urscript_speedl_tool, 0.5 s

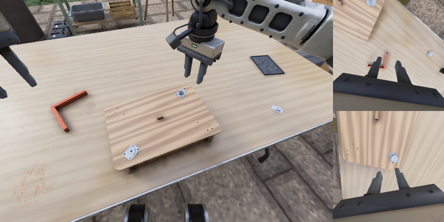R 84 298 370, -1 100 -1, -73 0 69, 36. L -290 195 215, 0 100 0, -77 0 -64, 39. Base. Head 0 52. Camera 438, 0 79 62, 100 0 0

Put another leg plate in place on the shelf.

speedl(in_tool([-0.147, -0.164, 0.031, -0.01, -0.01, 1.01]), a=5) # right
rq_move(165) # right
speedl(in_tool([0.000, 0.000, 0.000, 0.00, 0.00, 0.00]), a=5) # left
rq_move(164) # left
set_base([0.000, 0.000, 0.000])
set_head([0.00, 0.00])
